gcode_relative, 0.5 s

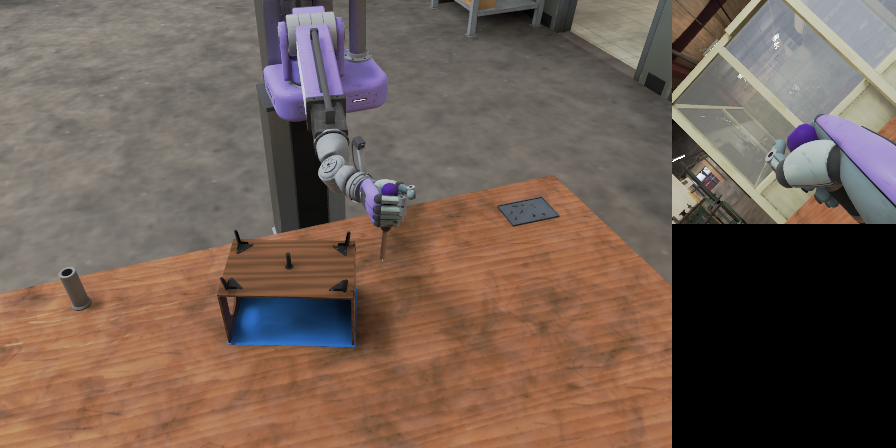R 794 18 371, 55 83 4, 82 -55 16, 0, tips 36 65 102, 19 31 73, 6 29 74, -8 26 69, -20 27 70. Base. Camera 1567 -364 1031, -74 20 -64, 29 96 -3

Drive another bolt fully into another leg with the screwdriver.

G91 G1 X21.9 Y-71.3 Z15.4 A-0.4 B-6.2 C-6.1 S0.0
M100 (middle) 0.0 -0.9 -0.7
